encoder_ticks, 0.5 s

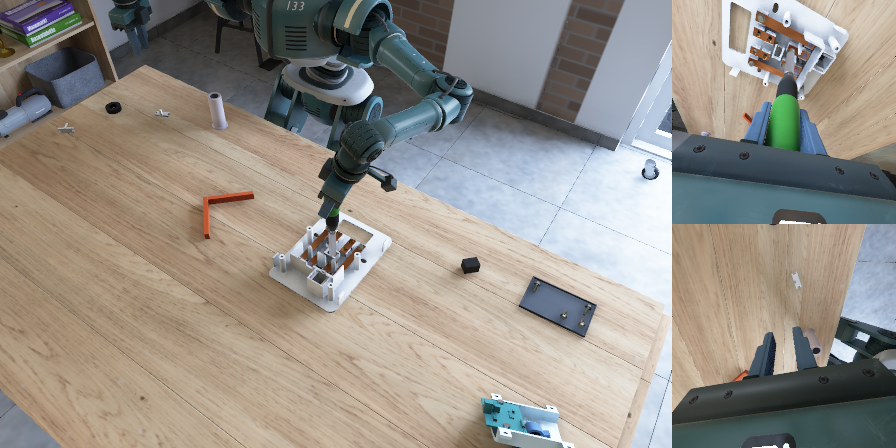R joints 115 76 -92 125 -72 104 127, 329 -310 267, -1 1 -100, -97 -26 1, 24. L joints 82 70 -69 81 -76 96 113, 477 412 215, 5 -33 -94, 99 16 -1, 35. Torso joints 340. Base. Camera 1104 867 1027, -55 -38 -75, -57 82 0
3356,2915,1000,3474,1233,3236,3489,24,2980,2841,1268,2970,1179,3143,3335,35,340,0,0,2048

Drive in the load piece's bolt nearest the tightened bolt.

3356,2916,1000,3474,1233,3235,3489,24,2963,2842,1264,2974,1176,3122,3331,0,340,0,0,2048
